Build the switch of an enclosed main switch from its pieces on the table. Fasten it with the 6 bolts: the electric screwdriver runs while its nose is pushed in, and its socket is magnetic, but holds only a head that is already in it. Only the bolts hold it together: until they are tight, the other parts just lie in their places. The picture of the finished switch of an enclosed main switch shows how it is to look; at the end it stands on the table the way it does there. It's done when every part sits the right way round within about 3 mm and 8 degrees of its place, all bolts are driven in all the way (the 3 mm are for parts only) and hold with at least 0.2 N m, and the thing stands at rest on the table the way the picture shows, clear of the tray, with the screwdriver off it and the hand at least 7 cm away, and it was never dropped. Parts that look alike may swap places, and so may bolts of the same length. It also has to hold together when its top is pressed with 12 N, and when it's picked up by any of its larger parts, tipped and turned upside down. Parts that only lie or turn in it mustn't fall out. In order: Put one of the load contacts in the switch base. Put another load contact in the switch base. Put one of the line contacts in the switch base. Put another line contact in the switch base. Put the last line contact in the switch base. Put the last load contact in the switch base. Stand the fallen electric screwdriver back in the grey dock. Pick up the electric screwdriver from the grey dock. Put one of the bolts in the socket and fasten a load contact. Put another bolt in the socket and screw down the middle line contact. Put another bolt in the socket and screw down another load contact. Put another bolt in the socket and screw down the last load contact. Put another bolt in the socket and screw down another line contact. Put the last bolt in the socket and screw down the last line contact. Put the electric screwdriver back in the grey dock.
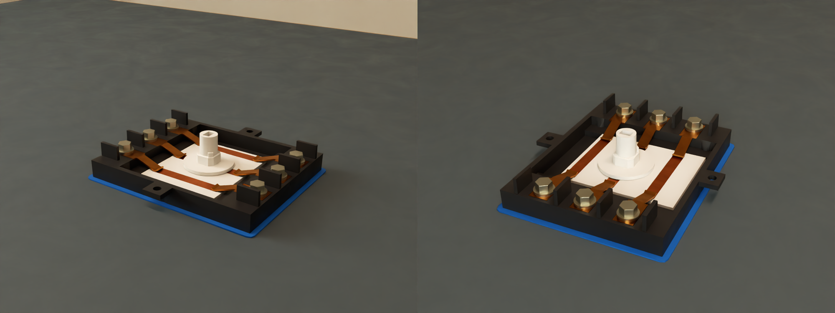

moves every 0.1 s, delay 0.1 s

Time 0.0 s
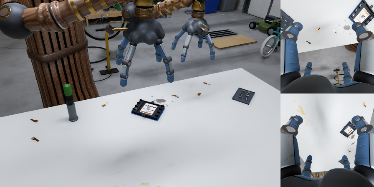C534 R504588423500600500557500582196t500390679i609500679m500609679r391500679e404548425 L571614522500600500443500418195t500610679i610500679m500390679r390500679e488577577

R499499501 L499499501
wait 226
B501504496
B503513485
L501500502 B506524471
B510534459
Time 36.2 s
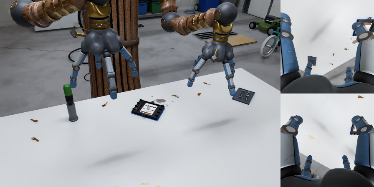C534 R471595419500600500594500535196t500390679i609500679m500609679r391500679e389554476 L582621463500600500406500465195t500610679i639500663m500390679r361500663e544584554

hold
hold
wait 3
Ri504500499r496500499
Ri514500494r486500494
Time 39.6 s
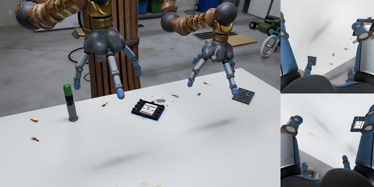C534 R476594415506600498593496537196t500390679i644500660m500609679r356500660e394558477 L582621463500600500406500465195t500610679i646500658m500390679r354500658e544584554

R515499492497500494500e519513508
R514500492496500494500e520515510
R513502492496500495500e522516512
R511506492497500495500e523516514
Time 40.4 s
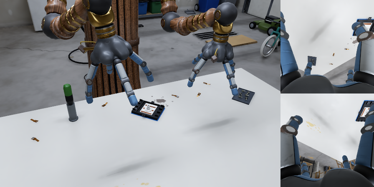C534 R485601407521597491591484537196t500390679i644500660m500609679r356500660e412573491 L582621463500600500406500465195t500610679i646500658m500390679r354500658e544584554

R488528499498502500500e518517523
R483532502499502502500e517516524
R479536506500501503500e515515525
R476538509500501504500e512514525
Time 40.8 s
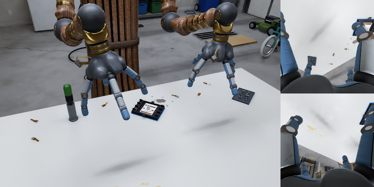C534 R478615407519598491592485536196t500390679i644500660m500609679r356500660e419581502 L582621463500600500406500465195t500610679i646500658m500390679r354500658e544584554

R473539512501501505500e510513524
R471540515502501506500e508512523
R470539517502501507500e506510522
R470536518502500507500e505509521
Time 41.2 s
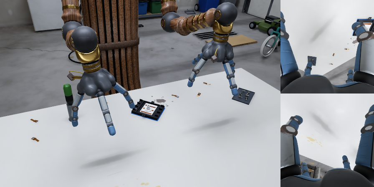C534 R465633413512599494594491534196t500390679i644500660m500609679r356500660e422586514 L582621463500600500406500465195t500610679i646500658m500390679r354500658e544584554

R471533518503500506500
R473529518503500506500e502506515
R476524517502499505500
R480520516502499505500e502504511
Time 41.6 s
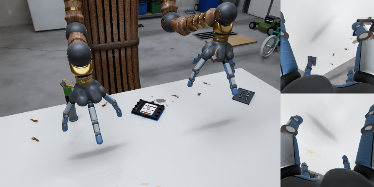C534 R452647421504600498594497535196t500390679i644500660m500609679r356500660e422590522 L582621463500600500406500465195t500610679i646500658m500390679r354500658e544584554

R484515512502500504500
R490510509
R494505505500500502500
hold
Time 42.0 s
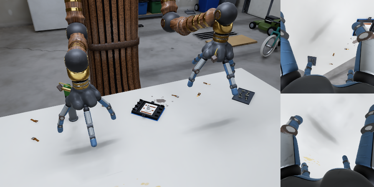C534 R447652424500600500594500535196t500390679i644500660m500609679r356500660e422591526 L582621463500600500406500465195t500610679i646500658m500390679r354500658e544584554

hold
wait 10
Rt500501500i502500498m500499500r498500498 Lt500499500m500501500
R498499499t500503501m500496501 L500501504t500497501i500500501m500504502r500500501
R496499497t500507502i499500500m500490503r501500500 L499503507t500493502i496500504m500511503r504500504
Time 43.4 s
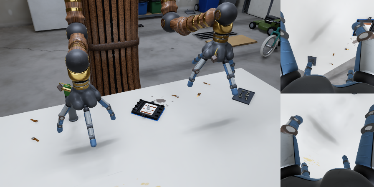C534 R447652424499600500594501535196t500391679i643500660m500609679r357500660e422591525 L582621463500600500406500465195t500609679i646500658m500391679r354500658e544585555

R492500492t500516504i498500502m500477506r502500502 L498507512t500484504i493500506m500524506r507500506
R488500487t500524505i495500504m500464506r505500504 L497512518t500476505i492500506m500536506r508500506
R484499485t500524503i494500504m500464503r506500504 L496517525t500476503i492500506m500535503r508500506
R481499485t500521501i493500505m500467500r507500505 L496519529t500479501i492500506m500532499r508500506
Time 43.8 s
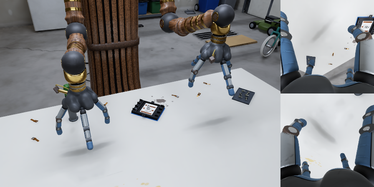C534 R443652419500600500594500535151t500411684i637500665m500582685r363500665e421589521 L581626469500600500406500465151t500589684i638500664m500418685r362500664e542588562

R481499487500500500500t500512498i494500504m500484497r506500504 L495520530t500489498i492500505m500516497r508500505
R483498490t500514497m500483495 L494520530t500486497i492500505m500517495r508500505
R484499493t500507497i503500498m500494496r497500498 L495519530t500493497i498500501m500506496r502500501
R484499495t500506498i510500493m500501497r490500493 L496520530t500494497i508500495m500499497r492500495
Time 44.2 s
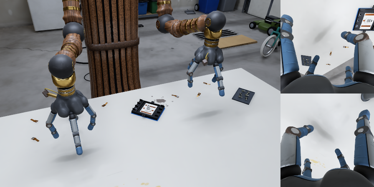C534 R435653414500600501593500535104t500431682i626500673m500555682r374500673e420588517 L578635482500600500406500465105t500570682i629500670m500445682r371500670e537593576

R484499497t500496498i518500486m500517498r482500486 L496521530t500504497i513500491m500483498r487500491
R485498498t500502498i515500489m500510499r485500489 L496521530t500498498i513500490m500491499r487500490
R485498500t500503498m500506499 L496521530t500497499i510500492m500494499r490500492
R485498502t500501499i510500492m500498499r490500492 L496520530t500499500m500502500
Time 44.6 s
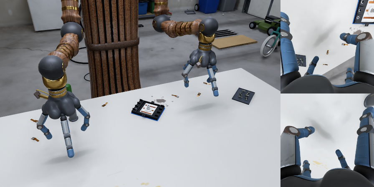C534 R428652412500600500594500535113t500433679i638500664m500565679r361500664e418588516 L577644495500600500406500465113t500568679i642500661m500436679r358500661e533596590

R486499504t500504500m500496500 L495520531t500496500m500503500
R488499505t500504500i503500497m500495499r497500497 L495521530m500505499
R488499508t500513498i499500501m500484497r501500501 L495521530t500487498i497500503m500516497r503500503
R488498510t500521495i495500504m500471492r505500504 L495521530t500479495i493500506m500529492r507500506
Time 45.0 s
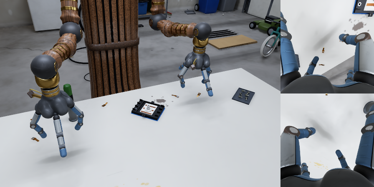C534 R422652414500600500593500535103t500438679i643500660m500560679r357500660e417589518 L575654508500600500406500465104t500563679i646500657m500439679r354500657e528596603

R489498512t500523494i493500506m500469491r507500506 L496520530t500477494i491500508m500531491r509500508
R489498513t500530491i491500507m500462486r509500507 L496519530t500470491i492500507m500538486r508500507
R489499515t500521492i492500506m500478487r508500506 L495520530t500478492i492500506m500523487r508500506
R490500518t500495502i497500502m500509500r503500502 L495522530t500490496i492500506m500508494r508500506
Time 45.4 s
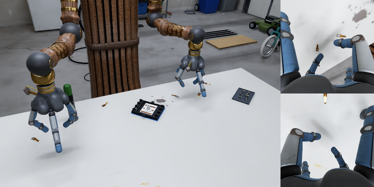C534 R416651419500600500594500535035t500468671i636500666m500522667r364500666e415591524 L572663521500600500406500465035t500532671i638500665m500477668r362500665e524596615

R491499521t500493499i508500493m500515498r491500493 L496521529t500507500i510500491m500486498r490500491
R492499523t500494496i513500489m500510500r487500489 L496520528t500505496i515500488m500488501r485500488
R494499523t500501492 L496517525t500501495
R495500521t500505494m500496499 L496515522t500502495i508500493m500499500r492500493
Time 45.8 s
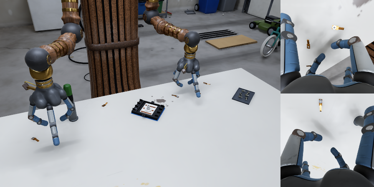C534 R412652428500600500594500535045t500466667i642500661m500530664r358500661e415593533 L570673534500600501406500465039t500531667i641500662m500472663r359500662e519594625

R496500516 L497511516t500498498m500501500
R498499510 L498506510t500497499
R499499505 L499503505
L500501502
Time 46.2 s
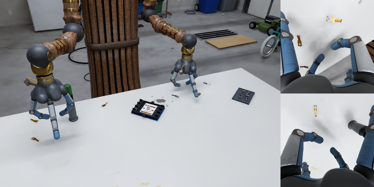C534 R411651434500600500594500535038t500470663i645500658m500527663r359500662e414594537 L569677540500600500406500465036t500528663i644500659m500473663r356500659e518593629

Lt500499500r497500497
hold
Rt500498500i499500501m500495498r496500496
Rt500504497i495500504m500488493r499500499
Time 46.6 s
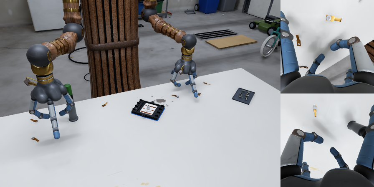C534 R411651434500600500594500535037t500470663i645500658m500526663r359500662e414594537 L569677540500600500406500465034t500527663i644500659m500473663r356500660e518593629

Rt500509493i493500506m500481487r502500502
Rt500511491i492500506m500483487r505500504
Rt500500503i504500497m500510506r492500493
Rt500496506r494500495
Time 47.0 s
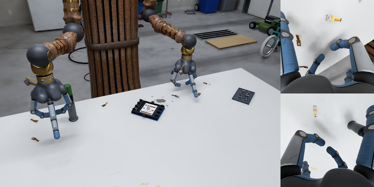C534 R411651434500600500594500535012t500478657i639500663m500510652r362500665e414594537 L569677540500600500406500465034t500527663i644500659m500473663r356500660e518593629

Rr493500494
Rr497500497
hold
Rr498500498
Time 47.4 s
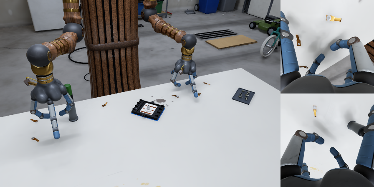C534 R411651434500600500594500535033t500473663i645500658m500526663r357500660e414594537 L569677540500600500406500465034t500527663i644500659m500473663r356500660e518593629

Rr496500496
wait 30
L500499501500501500500
L499499499500505500500
L498499497499510500500r498500498
L497498495499518500500t500498498i501500499m500504498r499500499
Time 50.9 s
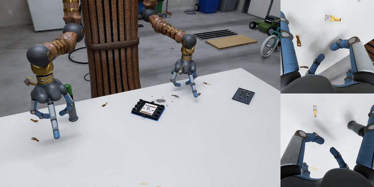C534 R411651434500600500594500535034t500473663i645500658m500526663r357500660e414594537 L569677539500600500405500470034t500527663i644500659m500473663r356500660e518593629

L495496494500527500500t500496497i497500502m500507496r503500502
L494495491500534500500t500493496i494500505m500511494r505500504
L493495490500538500500t500494497i492500506m500509495r507500506
L493495490500539500500t500493496i494500504m500510494r505500504
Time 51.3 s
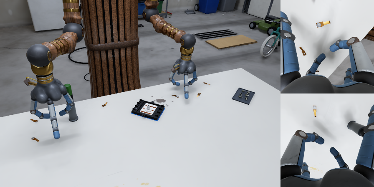C534 R411651434500600500594500535034t500473663i645500658m500526663r357500660e414594537 L567675535500600500401500515021t500522660i637500665m500481659r364500666e522593629

L492495490500539500500t500496499i494500504m500505498r506500504
L492496489500540500500m500502500
L493496489500540500500t500501503i501500500m500498504r504500503
L493495489500540501500t500500502m500498503r504500503
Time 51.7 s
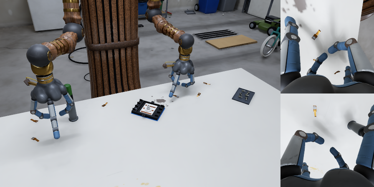C534 R411651434500600500594500535034t500473663i645500658m500526663r357500660e414594537 L563673530500600500429500570010t500517658i626500673m500487656r370500670e527594627

L493495489500540501500t500503504i520500484m500493506r484500487
L493496489500539500500
L494495489500539500500t500501503m500496504
L493495489500540500500t500499500i505500496m500501500r491500493e511501492
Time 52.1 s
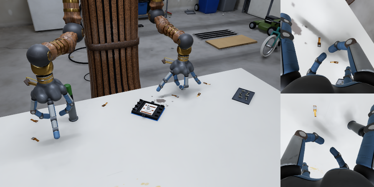C534 R411651434500600500594500535034t500473663i645500658m500526663r357500660e414594537 L560671525500600500483500599019t500520662i642500661m500481662r362500664e531594624

L493495490500539500500t500497498i496500503m500506497r497500498
L494496492500534500500t500495496i493500506m500510494r503500502
L496496493500528500500i492500506r509500507
L497497495500521500500i492500506m500505498r509500507
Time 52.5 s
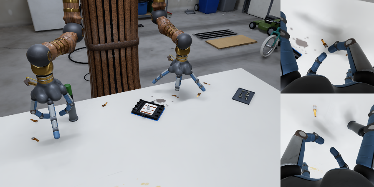C534 R411651434500600500594500535034t500473663i645500658m500526663r357500660e414594537 L557670521500600501539499592009t500516660i640500662m500487659r361500664e534595621

L497498497499513500500t500503503i507500494m500493505r489500490
L499499499499506500500i508500494
L500499500500501500500i509500493
Li504500497r490500491
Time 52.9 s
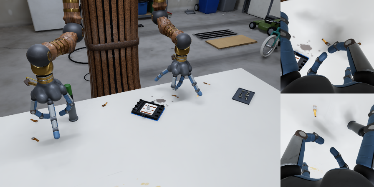C534 R411651434500600500594500535034t500473663i645500658m500526663r357500660e414594537 L557669519500600500555500584014t500517662i644500659m500484662r360500663e534595621

Lr495500496
Lr495500496
hold
hold
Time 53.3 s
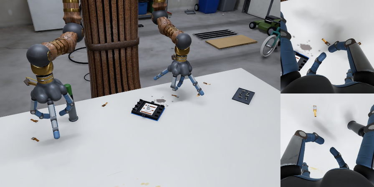C534 R411651434500600500594500535034t500473663i645500658m500526663r357500660e414594537 L557669519500600501554500584016t500518662i646500658m500482663r355500659e534595621

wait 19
L500502502
L499510502
L498518502
L497525502
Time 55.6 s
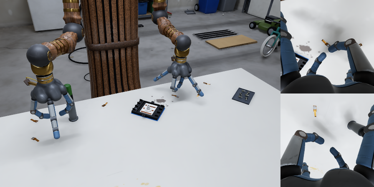C534 R411651434500600500594500535034t500473663i645500658m500526663r357500660e414594537 L556673520500600501554499584016t500518662i646500658m500482663r355500659e534595621

L497527502
L498522502
L499515501
L500509501
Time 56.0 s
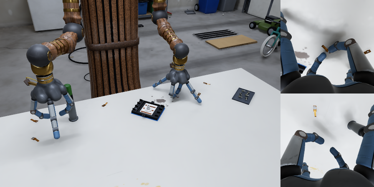C534 R411651434500600500594500535034t500473663i645500658m500526663r357500660e414594537 L555684520500600501554499584016t500518662i646500658m500482663r355500659e534595620

L501504500
hold
Lt500500501
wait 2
Lm499499502
Lt500501502
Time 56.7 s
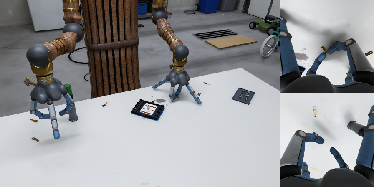C534 R411651434500600500594500535034t500473663i645500658m500526663r357500660e414594537 L555684520500600500554500584015t500518663i646500658m501483663r355500659e534595619

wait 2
Lm498499502
Lm498498502
L501500502
L501498502
hold
L500499501t500501500
L500500501t500500499m500499500
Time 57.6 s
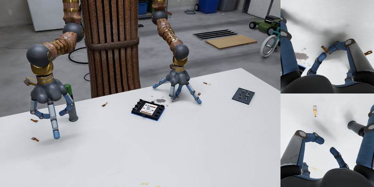C534 R411651434500600500594500535034t500473663i645500658m500526663r357500660e414594537 L556684520500600500554500584018t500519664i646500658m499481664r355500659e534595620

L499502501t500499499m500501500
hold
L500501501m501500500
Lt500499499m501502499r499500499
Lt500497498i497500503m501505497r502500501
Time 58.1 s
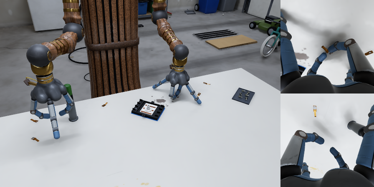C534 R411651434500600500594500535034t500473663i645500658m500526663r357500660e414594537 L555684519500600500554500584015t500517663i646500658m499483663r355500659e534595619

Li493500506r505500504
Li492500507r506500505
Li492500506r505500504
Lt500499500i494500505r504500503
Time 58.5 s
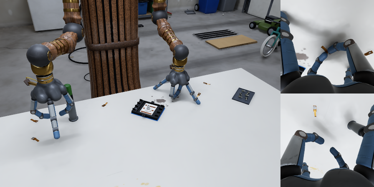C534 R411651434500600500594500535034t500473663i645500658m500526663r357500660e414594537 L555684520500600500554500584008t500515661i640500663m500487660r361500664e534595620

Lr504500503
Li493500505
Li495500504m500501500
Lr503500502
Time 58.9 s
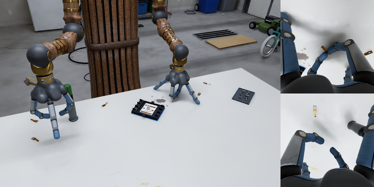C534 R411651434500600500594500535034t500473663i645500658m500526663r357500660e414594537 L555684520500600500554500584008t500515661i638500664m500487660r363500665e534595620

hold
Lt500499499
L500502502m500502499
hold
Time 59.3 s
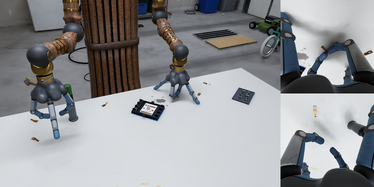C534 R411651434500600500594500535034t500473663i645500658m500526663r357500660e414594537 L556684520500600500554500584008t500514661i638500664m500487661r364500666e534595620

Lt500499500
hold
L500502502
Lt500498499
